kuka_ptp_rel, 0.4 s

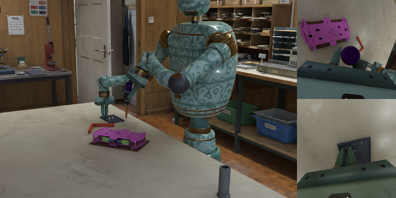R joints 10 42 -5 88 76 -108 -57, 389 -456 17, 0 -1 -100, -100 -7 0, 10. L joints 66 12 -76 115 75 -115 145, 422 -51 232, 45 -25 -86, 20 -91 37, 31. Torso joints 365. Base. Camera 1178 1574 626, -46 -86 -23, -88 47 1

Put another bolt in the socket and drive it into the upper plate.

R: PTP_REL {A1 0.07, A2 -0.27, A3 -0.19, A4 -0.60, A5 -0.57, A6 0.67, A7 -0.56}
L: PTP_REL {A1 0.02, A2 -0.04, A3 0.01, A4 -0.07, A5 0.01, A6 0.01, A7 -0.03}
L: GRIP(21.7)
